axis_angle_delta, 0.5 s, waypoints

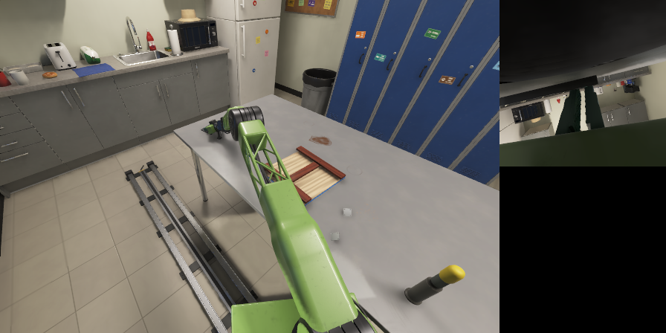R 1255 389 11, 57 69 -45, -77 64 0, 10. Base. Head -5 42. Camera 23 187 748, 74 -7 -67, -9 -100 0

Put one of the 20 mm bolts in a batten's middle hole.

position: 0.0 0.0 -0.1; gripper: 0.6
base: 0.0 0.0 0.0
head: 0.1 0.1
